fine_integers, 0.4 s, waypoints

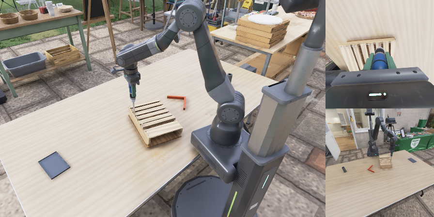R 460 323 993, 0 2 -100, 100 -2 0, 32. Base. Camera -498 633 1645, 71 -36 -61, -46 -89 0
46002,32343,99285,-22314,-21978,-250,3190,0,0,0

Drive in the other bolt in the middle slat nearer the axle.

45730,32264,98935,-22316,-21946,-82,0,-6,-1,0
